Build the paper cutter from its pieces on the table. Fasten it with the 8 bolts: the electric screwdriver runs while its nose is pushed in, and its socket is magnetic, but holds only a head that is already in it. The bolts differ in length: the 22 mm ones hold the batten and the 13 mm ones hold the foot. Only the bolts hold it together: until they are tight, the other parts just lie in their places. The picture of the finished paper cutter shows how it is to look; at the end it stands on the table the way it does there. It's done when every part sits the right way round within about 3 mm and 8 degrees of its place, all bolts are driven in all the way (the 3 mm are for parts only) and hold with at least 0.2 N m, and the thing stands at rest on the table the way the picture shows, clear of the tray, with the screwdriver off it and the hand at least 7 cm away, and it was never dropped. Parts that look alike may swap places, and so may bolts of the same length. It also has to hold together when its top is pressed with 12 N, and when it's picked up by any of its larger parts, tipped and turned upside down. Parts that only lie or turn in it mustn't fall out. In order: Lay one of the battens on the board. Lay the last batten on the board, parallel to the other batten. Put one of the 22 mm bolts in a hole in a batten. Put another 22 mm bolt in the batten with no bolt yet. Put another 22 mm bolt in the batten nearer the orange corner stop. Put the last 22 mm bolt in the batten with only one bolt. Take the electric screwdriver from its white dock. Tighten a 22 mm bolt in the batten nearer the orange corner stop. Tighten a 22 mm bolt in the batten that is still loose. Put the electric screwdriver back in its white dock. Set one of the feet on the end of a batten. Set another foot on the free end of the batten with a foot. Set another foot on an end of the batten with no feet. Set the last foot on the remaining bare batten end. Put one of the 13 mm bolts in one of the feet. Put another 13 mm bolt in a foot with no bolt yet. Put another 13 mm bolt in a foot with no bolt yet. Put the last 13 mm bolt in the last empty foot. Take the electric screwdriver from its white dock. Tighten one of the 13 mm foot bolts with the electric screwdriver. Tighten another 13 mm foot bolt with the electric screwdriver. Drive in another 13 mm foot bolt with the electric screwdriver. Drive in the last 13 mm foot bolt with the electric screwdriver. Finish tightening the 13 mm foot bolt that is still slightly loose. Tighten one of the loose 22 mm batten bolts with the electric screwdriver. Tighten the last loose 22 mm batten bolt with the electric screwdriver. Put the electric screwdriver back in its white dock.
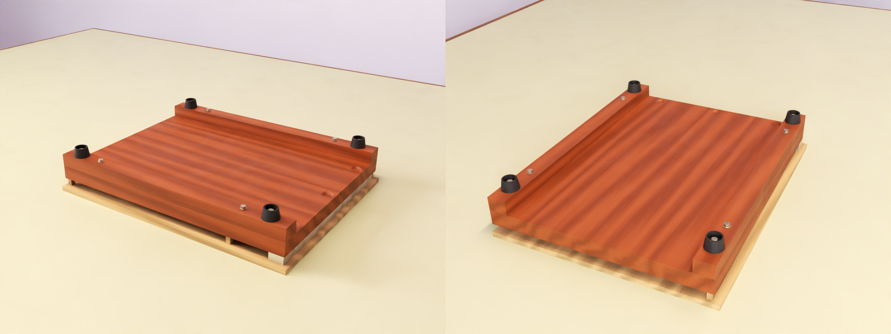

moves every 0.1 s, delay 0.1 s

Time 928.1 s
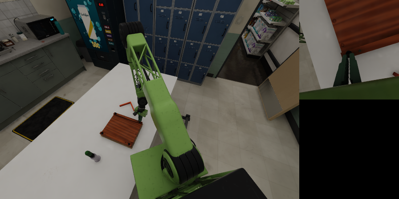C550 R477728374486593467410502544006e476556419 E481550

R500502500
hold
hold
hold
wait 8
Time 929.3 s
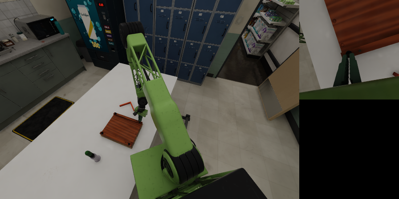C550 R477728374486593467410502544006e477556419 E481550

hold
R500502499
R500500499
hold
hold
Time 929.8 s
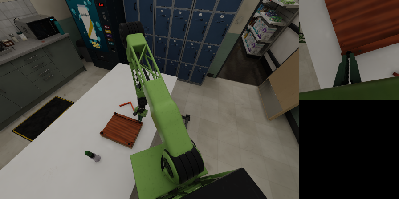C550 R477728373486593467410502544006e476556418 E481550

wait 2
R500501500
R500502500
R500502500
hold
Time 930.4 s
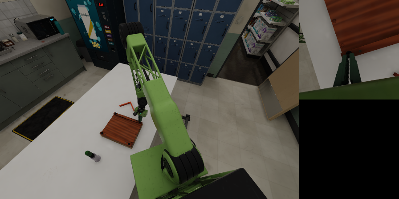C550 R477729373486593467410502544006e476557419 E481550

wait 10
R500500500500500500515
R500500500500500500507
hold
hold
